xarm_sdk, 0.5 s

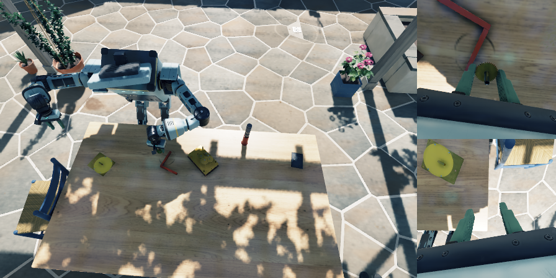R 439 -403 1037, 13 1 -99, 24 -97 3, 47. L 466 200 863, 2 2 -100, -13 -99 -2, 39. Base. Camera 1120 568 2187, -50 -3 -86, -7 100 0
right.set_servo_cartesian([439.4, -403.1, 1037.5, 178.5, -7.4, 14.3])
right.set_gripper_position(362)
left.set_servo_cartesian([465.5, 199.6, 863.1, -178.9, -1.1, -7.5])
left.set_gripper_position(301)
base.move(0.0, 0.0, 0.0)

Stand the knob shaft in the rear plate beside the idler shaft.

right.set_servo_cartesian([439.2, -403.3, 1037.4, 178.5, -7.3, 14.3])
left.set_servo_cartesian([454.2, 303.0, 872.5, -178.9, -3.6, 24.6])
left.set_gripper_position(224)
base.move(0.0, -0.3, 0.0)
